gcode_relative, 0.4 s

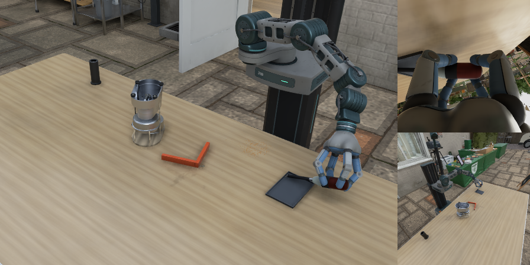R 574 481 59, 65 21 -73, 57 51 65, 48, tips 0 -32 157, 32 0 157, 0 34 156, -33 0 156. Base. Camera 1650 742 888, -68 -49 -54, -60 80 3

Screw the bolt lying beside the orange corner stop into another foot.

G91 G1 X-0.2 Y-0.1 Z0.2 A-0.4 B-12.0 C-4.1 S32.7
M100 (index) 0.0 -1.0 0.0
